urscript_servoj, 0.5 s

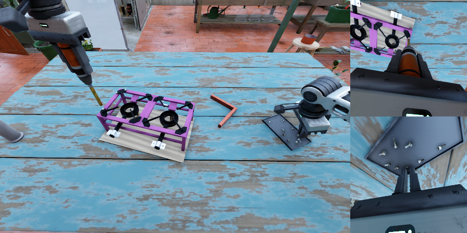R joints 41 66 -52 93 53 -94 120, 409 -476 22, -6 -38 -92, 99 -14 0, 7. L joints 97 50 -77 96 96 -108 34, 456 249 262, 0 0 -100, 24 97 0, 34. Torso joints 356. Base. Head 0 50. Camera 117 0 465, 64 0 -76, 0 -100 0
servoj([0.7230, 1.1489, -0.9143, 1.6256, 0.9169, -1.6470, 2.0990]) # right
rq_move(238) # right
servoj([1.6920, 0.8705, -1.3398, 1.6686, 1.6824, -1.8848, 0.5899]) # left
rq_move(176) # left
set_torso([0.356])
set_base([0.000, 0.000, 0.0000])
set_head([-0.0010, 0.8711])

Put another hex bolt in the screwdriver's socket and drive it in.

servoj([0.7155, 1.1465, -0.9182, 1.6224, 0.9113, -1.6350, 2.0944]) # right
rq_move(255) # right
servoj([1.7118, 0.8557, -1.3294, 1.6436, 1.6921, -1.9095, 0.5850]) # left
rq_move(199) # left
set_base([0.000, 0.000, 0.0002])
